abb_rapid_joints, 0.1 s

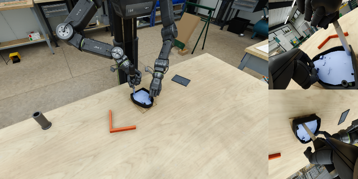R joints 16 58 -52 115 0 -37 -49, 503 -246 141, 90 -32 -28, 12 81 -57, 0, tips 37 50 87, 17 31 61, 5 32 59, -9 36 50, -18 32 46. L joints 34 -3 -60 56 26 -22 12, 529 -165 44, 15 -32 -94, -72 62 -33, 0, tips 15 -32 90, 15 -48 92, 6 -37 62, -8 -34 55, -18 -33 50. Torso joints 806. Base. Camera 947 -495 617, -63 34 -70, 49 87 -1
T_ROB_R: MoveAbsJ [15.8,58.1,-51.8,115.5,-0.3,-37.5,-49.4], vmax, fine, tool0;
T_ROB_R: g_MoveTo 0.0;
T_ROB_R: Set_thumb [37.5,49.7,86.5];
T_ROB_R: Set_index [16.7,30.8,60.5];
T_ROB_R: Set_middle [4.5,31.6,59.2];
T_ROB_R: Set_ring [-9.1,35.9,49.5];
T_ROB_R: Set_little [-18.0,32.0,45.8];
T_ROB_L: MoveAbsJ [33.7,-3.3,-60.1,56.0,25.6,-21.7,12.2], vmax, fine, tool0;
T_ROB_L: g_MoveTo 0.0;
T_ROB_L: Set_thumb [14.6,-31.6,89.7];
T_ROB_L: Set_index [15.2,-48.3,92.2];
T_ROB_L: Set_middle [5.6,-36.6,62.2];
T_ROB_L: Set_ring [-8.1,-33.8,55.4];
T_ROB_L: Set_little [-18.0,-32.9,50.1];
Set_torso [805.9];
Set_base [0.0,0.0,0.0];

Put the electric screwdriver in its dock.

T_ROB_R: MoveAbsJ [18.3,58.0,-53.2,115.1,3.5,-38.8,-51.4], vmax, fine, tool0;
T_ROB_R: Set_thumb [29.0,61.6,81.2];
T_ROB_R: Set_index [16.8,36.1,42.9];
T_ROB_R: Set_middle [6.2,37.7,41.4];
T_ROB_R: Set_ring [2.9,23.7,43.2];
T_ROB_R: Set_little [-16.0,31.0,44.8];
T_ROB_L: MoveAbsJ [33.7,-3.5,-60.6,54.3,26.4,-19.6,11.6], vmax, fine, tool0;
T_ROB_L: g_MoveTo 3.0;
T_ROB_L: Set_thumb [12.7,-26.8,91.7];
T_ROB_L: Set_index [15.2,-48.6,92.0];
T_ROB_L: Set_middle [5.5,-36.4,62.3];
T_ROB_L: Set_ring [-8.1,-33.9,55.2];
T_ROB_L: Set_little [-17.8,-32.9,50.2];
